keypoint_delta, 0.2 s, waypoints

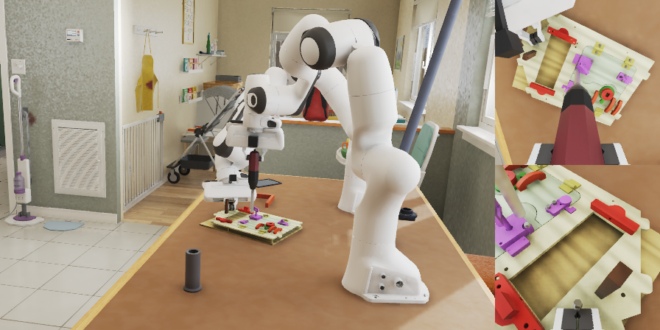R -37 552 1760, 15 61 -77, -98 0 -19, 2. L 38 339 1671, 0 100 1, 99 0 -16, 34. Camera 590, 1 22 98, 100 -4 0

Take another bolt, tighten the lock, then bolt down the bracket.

R501505500494500499503500501 L499508501466500505534500494
